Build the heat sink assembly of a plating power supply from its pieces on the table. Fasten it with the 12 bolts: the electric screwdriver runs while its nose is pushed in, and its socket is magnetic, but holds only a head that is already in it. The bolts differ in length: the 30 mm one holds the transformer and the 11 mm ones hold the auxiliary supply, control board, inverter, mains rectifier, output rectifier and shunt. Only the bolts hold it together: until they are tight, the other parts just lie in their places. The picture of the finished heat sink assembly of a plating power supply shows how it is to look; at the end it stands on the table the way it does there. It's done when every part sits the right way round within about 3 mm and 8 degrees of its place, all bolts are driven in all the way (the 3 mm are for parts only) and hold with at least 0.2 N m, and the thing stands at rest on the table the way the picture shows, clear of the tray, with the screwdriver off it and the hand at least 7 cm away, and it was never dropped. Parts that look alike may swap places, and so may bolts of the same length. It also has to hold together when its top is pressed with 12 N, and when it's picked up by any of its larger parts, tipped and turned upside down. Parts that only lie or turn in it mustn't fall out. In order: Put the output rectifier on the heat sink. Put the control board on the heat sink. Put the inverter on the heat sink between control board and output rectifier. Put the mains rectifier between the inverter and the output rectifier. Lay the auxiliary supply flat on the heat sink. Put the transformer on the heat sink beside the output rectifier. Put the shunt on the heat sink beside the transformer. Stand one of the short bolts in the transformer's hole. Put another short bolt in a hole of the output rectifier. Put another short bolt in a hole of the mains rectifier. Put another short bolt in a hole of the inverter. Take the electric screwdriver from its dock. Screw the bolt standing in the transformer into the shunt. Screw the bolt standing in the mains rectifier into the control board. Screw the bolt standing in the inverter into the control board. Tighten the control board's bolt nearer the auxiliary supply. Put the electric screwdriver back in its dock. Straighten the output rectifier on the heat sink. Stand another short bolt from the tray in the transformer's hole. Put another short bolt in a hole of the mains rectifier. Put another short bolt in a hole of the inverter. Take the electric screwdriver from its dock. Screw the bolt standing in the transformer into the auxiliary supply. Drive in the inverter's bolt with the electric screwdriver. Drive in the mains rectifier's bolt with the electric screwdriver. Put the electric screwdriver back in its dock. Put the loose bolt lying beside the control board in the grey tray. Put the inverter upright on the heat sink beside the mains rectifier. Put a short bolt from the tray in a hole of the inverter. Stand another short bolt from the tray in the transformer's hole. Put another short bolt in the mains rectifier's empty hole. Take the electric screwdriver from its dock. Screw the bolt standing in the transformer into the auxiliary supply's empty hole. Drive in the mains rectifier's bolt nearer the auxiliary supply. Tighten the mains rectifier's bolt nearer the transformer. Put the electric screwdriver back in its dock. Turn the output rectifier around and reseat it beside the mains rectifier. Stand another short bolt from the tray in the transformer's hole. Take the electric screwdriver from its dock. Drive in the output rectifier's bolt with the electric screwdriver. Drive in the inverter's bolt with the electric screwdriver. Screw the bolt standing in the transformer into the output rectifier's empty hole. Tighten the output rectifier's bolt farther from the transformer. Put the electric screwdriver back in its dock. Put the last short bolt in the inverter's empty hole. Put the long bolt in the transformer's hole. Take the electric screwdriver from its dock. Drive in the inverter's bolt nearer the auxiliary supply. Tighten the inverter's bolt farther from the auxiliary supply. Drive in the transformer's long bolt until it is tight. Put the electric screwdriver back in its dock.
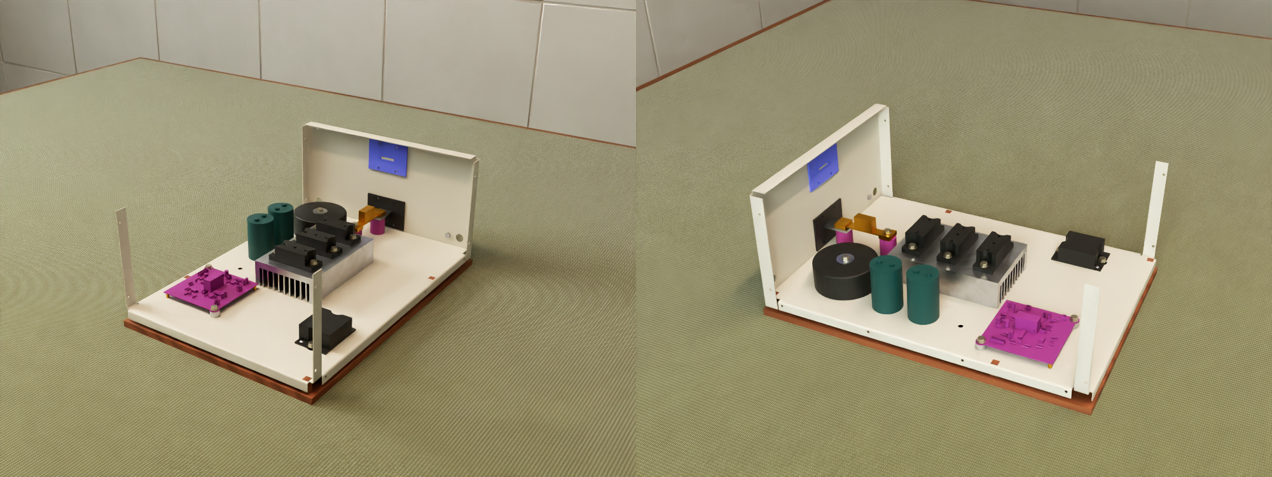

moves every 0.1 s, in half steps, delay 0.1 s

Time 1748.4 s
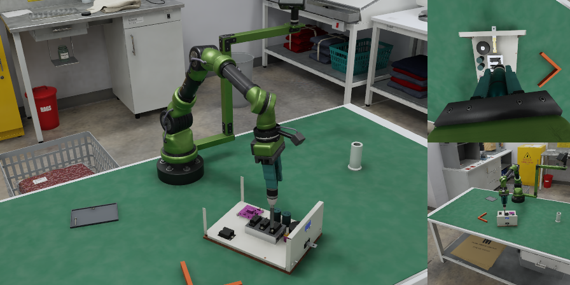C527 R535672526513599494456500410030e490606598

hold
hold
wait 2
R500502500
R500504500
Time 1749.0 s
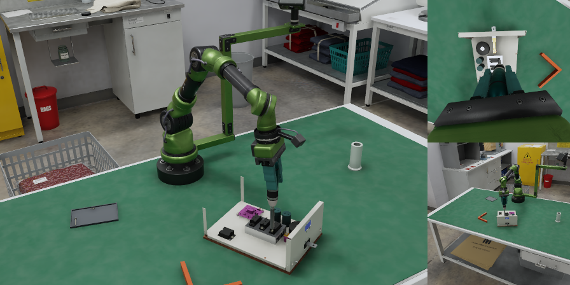C527 R536673526513599494456500410030e490606597

R499504502
R500504500
hold
R500502500
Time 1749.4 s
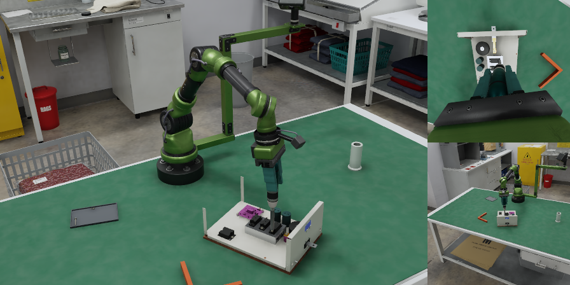C527 R536674526513599494456500410030e490607597

hold
R500500500
hold
hold
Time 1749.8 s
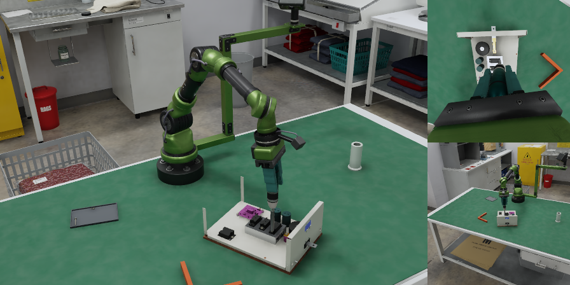C527 R536674526513599494456500410030e490607597

hold
hold
Re510500507
hold
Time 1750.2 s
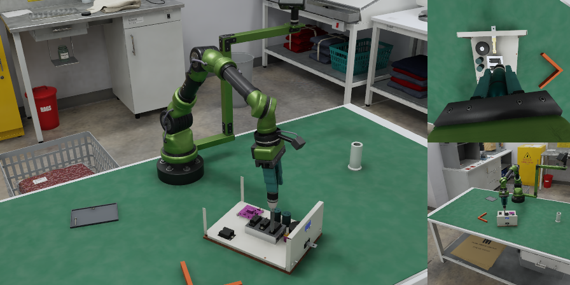C527 R536674526513599494456500410030e490607597

hold
hold
hold
hold
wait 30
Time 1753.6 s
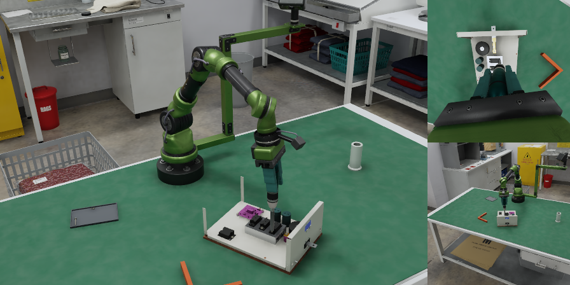C527 R536674526513599494456500410030e492607598

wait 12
R499502502
hold
hold
hold
hold
hold
hold
R502500501
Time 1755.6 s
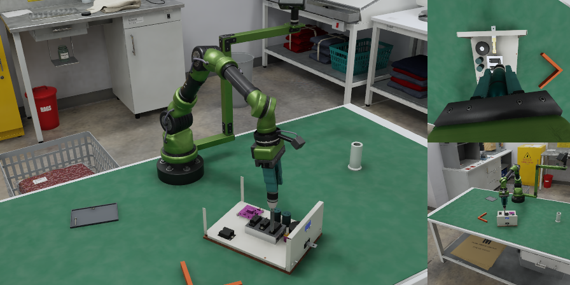C527 R535674526513599493456500410030e492607598

hold
hold
R500500500
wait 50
R500502500
R500504500
R500506500
R500508500
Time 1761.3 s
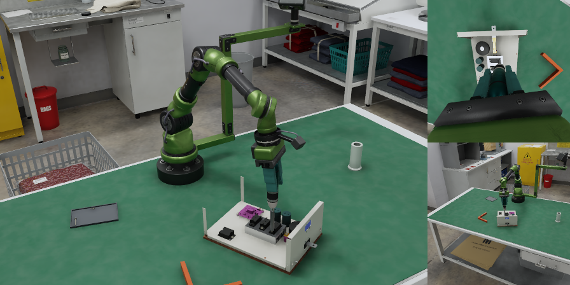C527 R536675526513599494456500410030e492607598

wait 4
R500504500
R500502500
R499502502
hold
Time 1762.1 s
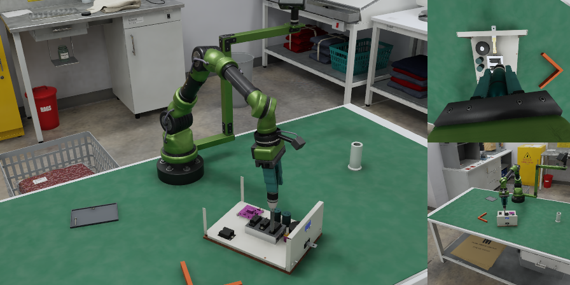C527 R536675526513599494456500410030e492607598

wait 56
R502506501
R502508501
R500510500
R500510500
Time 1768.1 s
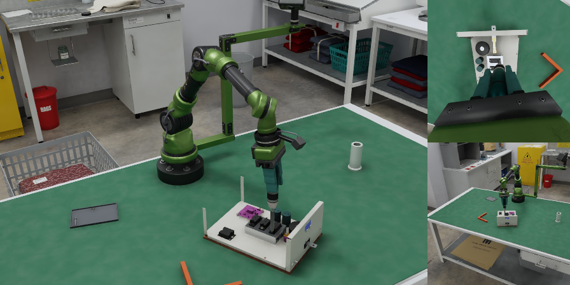C527 R536675527513599494456500410030e492607598

hold
hold
hold
hold
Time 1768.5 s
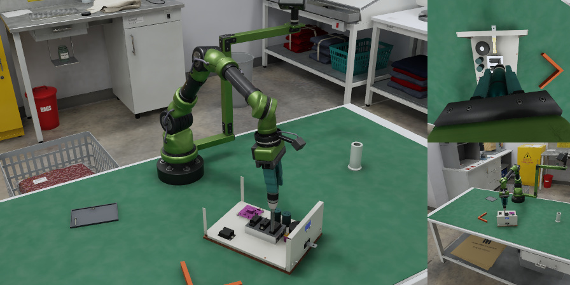C527 R536675527512599494456500410030e492607598

R500502500
R500500500
hold
hold
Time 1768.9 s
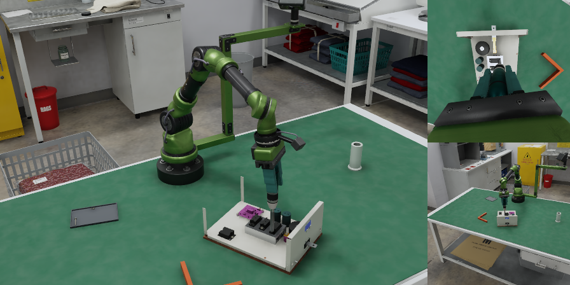C527 R536675527513599494456500410030e492607598

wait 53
R502506501
R500510500
R500512500
hold
R502508501
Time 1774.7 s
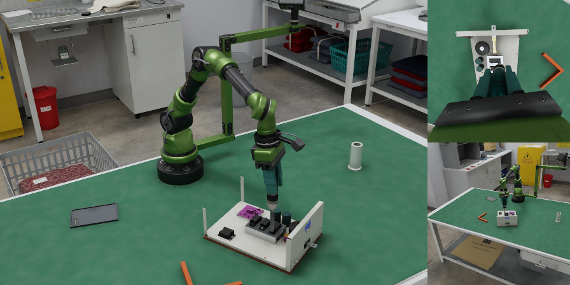C527 R536676527513599494456500410030e492607598

hold
hold
hold
hold
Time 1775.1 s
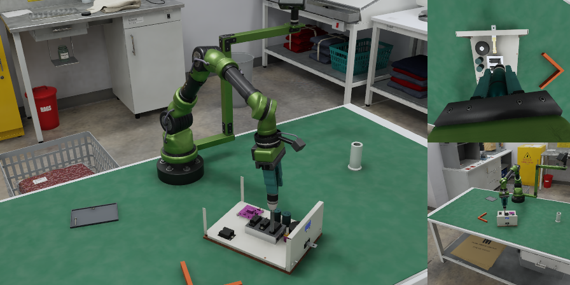C527 R536676527512599494456500410030e492607598

hold
hold
hold
hold
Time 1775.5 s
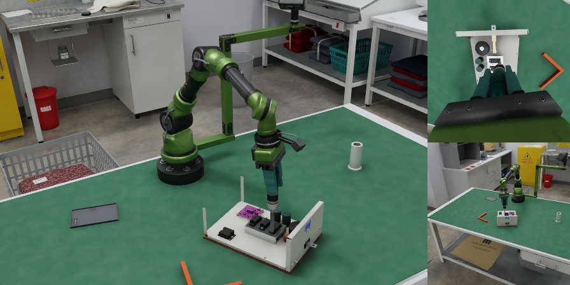C527 R536676527512599494456500410030e492607598

hold
hold
hold
hold
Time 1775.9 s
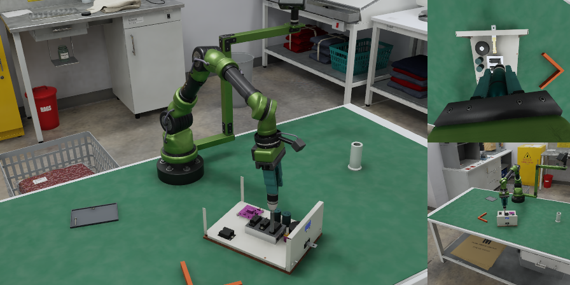C527 R536676527512599494456500410030e492607598

hold
hold
hold
R500504500
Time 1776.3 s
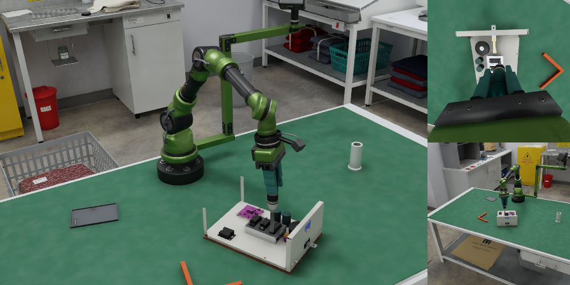C527 R536676527512599494456500410030e492607598

R500500500
hold
hold
hold
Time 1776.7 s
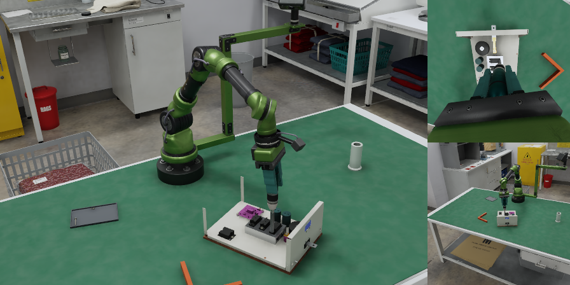C527 R536676527513599494456500410030e492607598

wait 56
R502502501
R502498501
R502492499
R501484498
R501474498
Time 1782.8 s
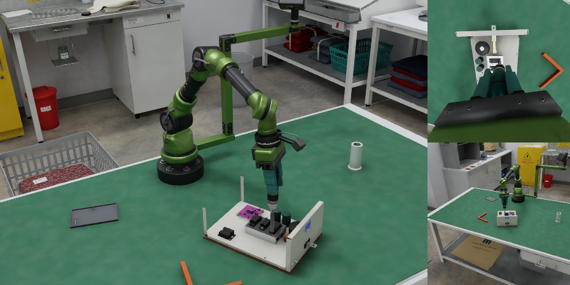C527 R536675527512599494456500410030e492607598

R498472499
R496474507
R490480518
R483486535
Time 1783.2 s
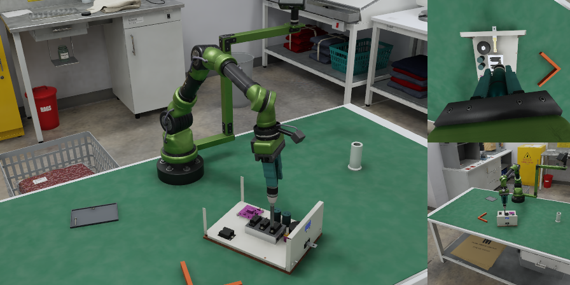C527 R535670528513599494456500410030e491606599

R474486551
R471486560
R471488562499502502500
R474490553
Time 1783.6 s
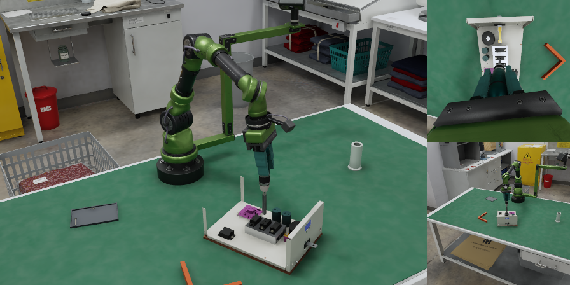C527 R530668538513599493456500410030e485600608

R481492536500500500500
R490496520
R496498507
hold
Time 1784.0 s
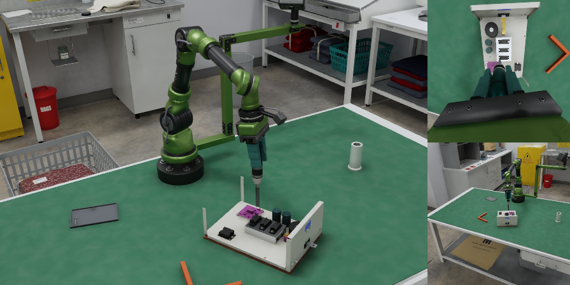C527 R527667545513599493456499410030e479596615

hold
hold
R500498500
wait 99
R502502501
R504508499
R507518498
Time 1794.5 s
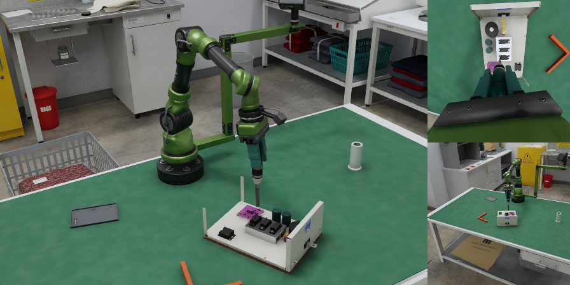C527 R527667545513599493456499410030e479596615

R507524498
R506522500
R504514499
R502508499
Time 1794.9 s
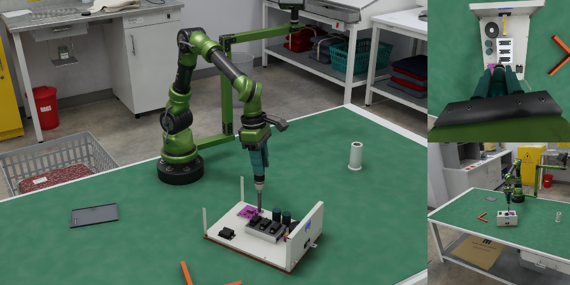C527 R528672545513599493456499410030e481597614

hold
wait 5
R501498498
hold
hold
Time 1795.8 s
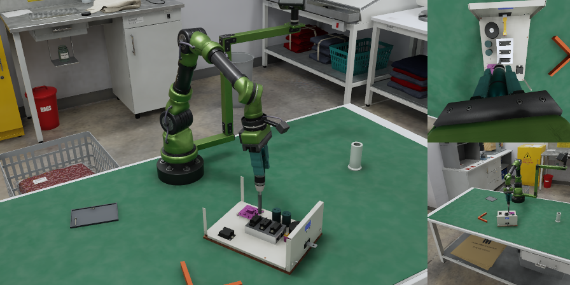C527 R528673545513599493456499410030e481597613

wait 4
R500502500
R500506500
hold
R500502500
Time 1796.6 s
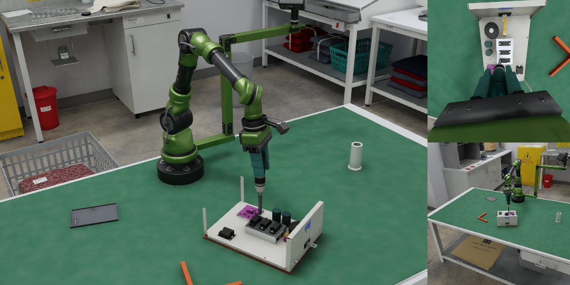C527 R528673545513599493456499410030e481597613

R500502500
R500504500
hold
hold
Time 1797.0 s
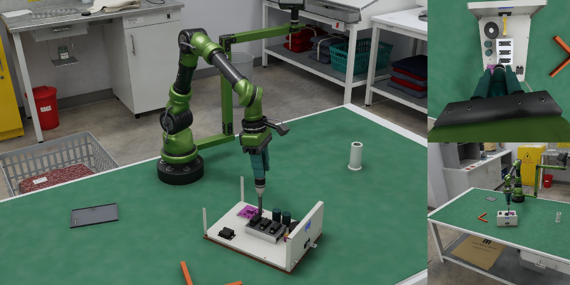C527 R528674544513599493456499410030e482597613

hold
hold
hold
hold
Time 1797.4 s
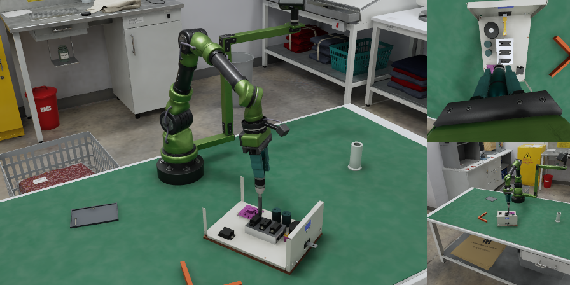C527 R528674545513599493456499410030e482597613

hold
hold
R498502499
hold
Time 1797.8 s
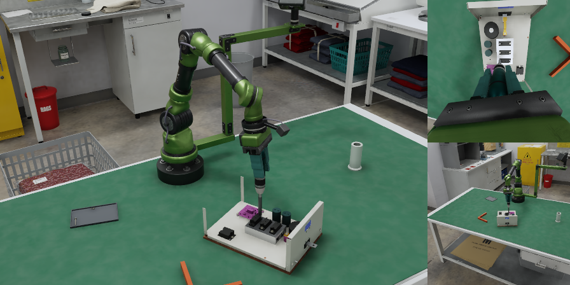C527 R528674545513599493456499410030e482597613

hold
R500502500
hold
hold
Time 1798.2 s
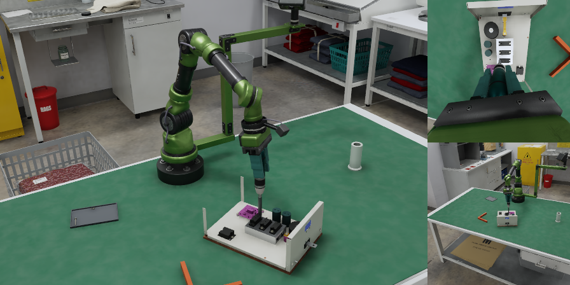C527 R528675544513599493456499410030e482597613

hold
hold
hold
hold
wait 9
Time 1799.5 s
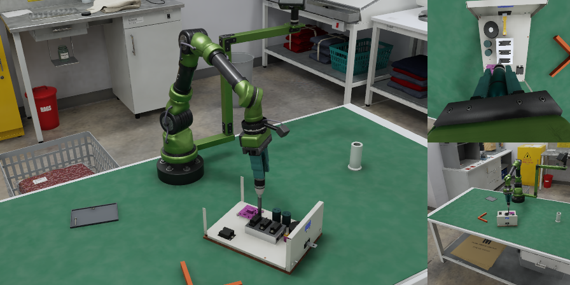C527 R528675544512599493456499410030e482597612

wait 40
R500500500
hold
R498500501
hold
R500500500
hold
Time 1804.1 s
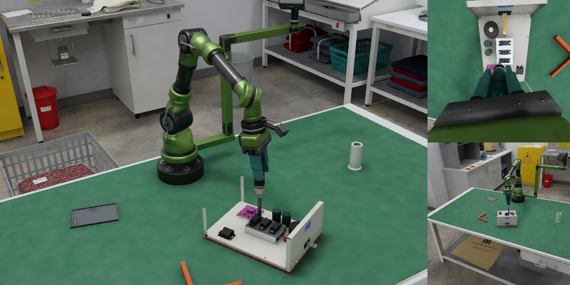C527 R528675545513599493456499410030e481597613

hold
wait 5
R500504500
R498508499
R498510499
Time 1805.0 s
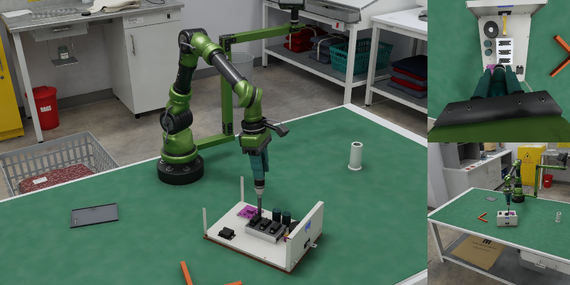C527 R528675545513599493456499410030e482597613

R498510499
hold
hold
hold
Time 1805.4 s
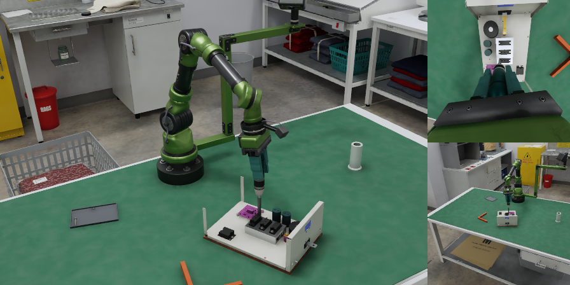C527 R528676545513599493456500410030e482597613

hold
hold
hold
hold
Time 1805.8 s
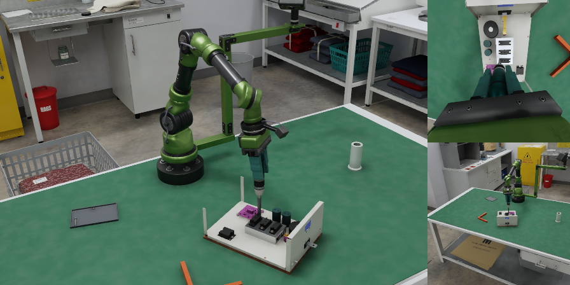C527 R528676545513599493456500410030e482597613

hold
hold
hold
hold
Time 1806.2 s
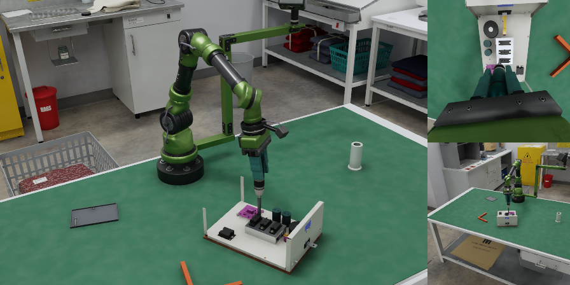C527 R528676545513599493456500410030e482597613

hold
hold
R500506500
hold
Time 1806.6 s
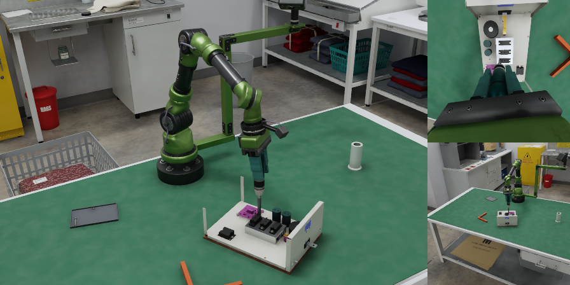C527 R528676545513599493456500410030e482597613

hold
R500502500
R500500500
R500500500
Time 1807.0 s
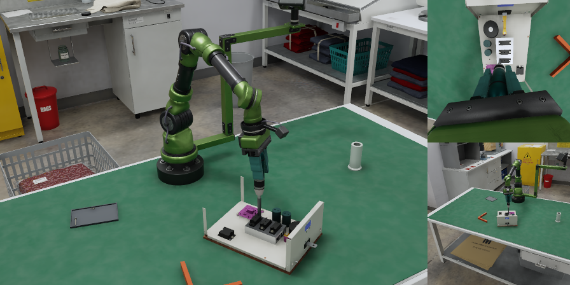C527 R528676545513599493456499410030e482597613

hold
hold
hold
hold
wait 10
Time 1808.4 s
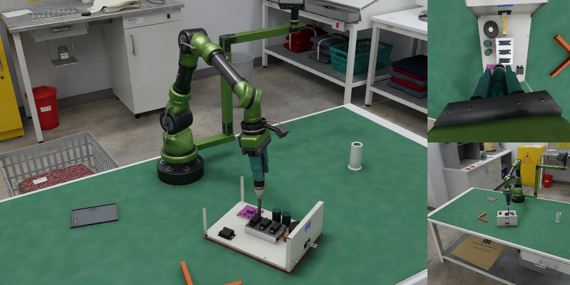C527 R528676545513599493456499410030e482597613

hold
hold
hold
hold
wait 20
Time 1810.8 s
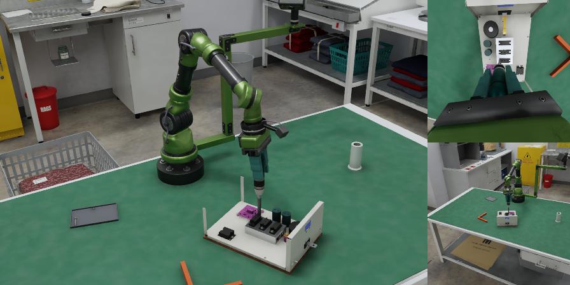C527 R528676545513599493456499410030e482597613

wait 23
R500498500
R500494500
R502486501
R502478501
R502474499
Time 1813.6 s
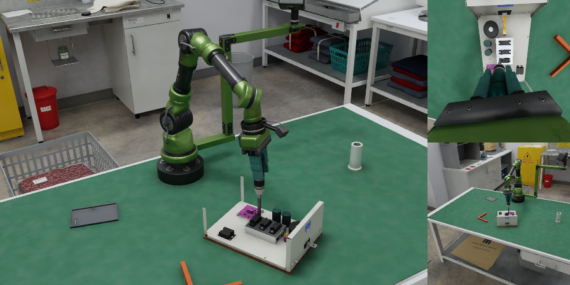C527 R528675545513599493456499410030e481597613

R507476496
R523482492
R542490485
R566494476
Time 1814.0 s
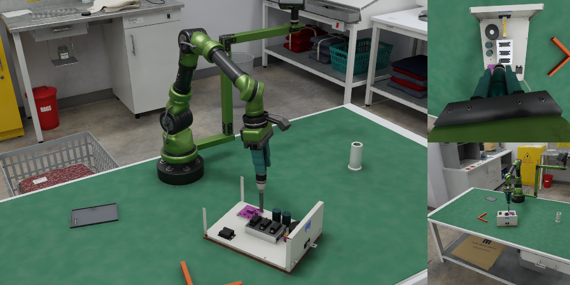C527 R530670544513599493456499410030e482598612

R581496468
R586498470
R577498473
R554496481
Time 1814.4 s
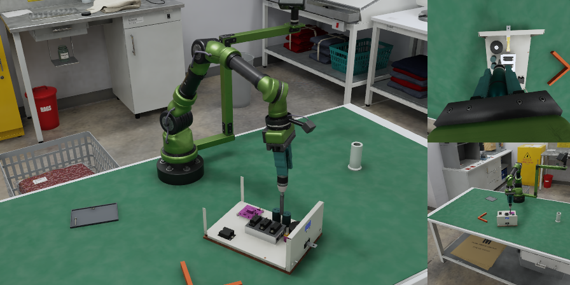C527 R546670538512599493456499410030e493604605

R529496486
R512498493
hold
hold
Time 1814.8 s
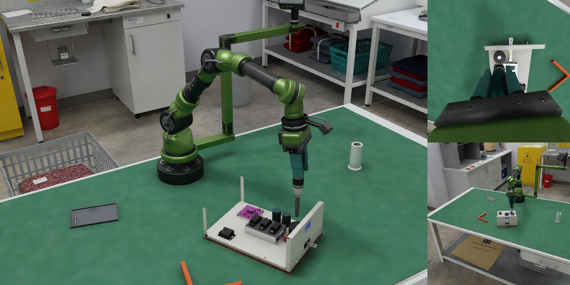C527 R554669535513599493456499410030e499609600

hold
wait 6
R500500500
R501506498
R502516499
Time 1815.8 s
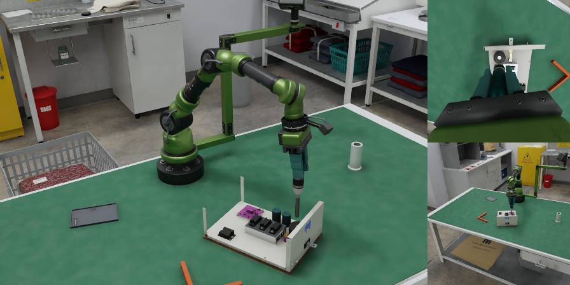C527 R554670535513599493456499410030e499609600

R504526499
R506526500
R505518497
R502508499
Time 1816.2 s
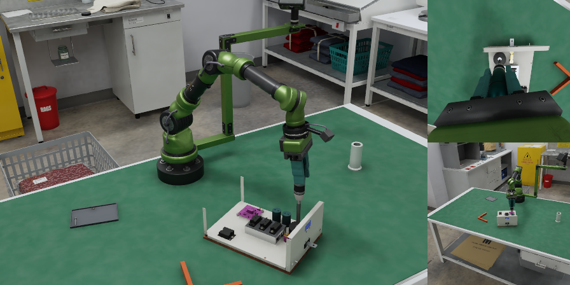C527 R555675534513599493456499410030e500610600

R502502501
hold
hold
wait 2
R501502498
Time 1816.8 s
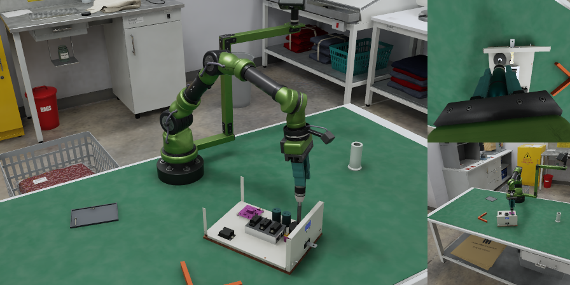C527 R555676534513599493456499410030e500611600

hold
R499502498
hold
hold
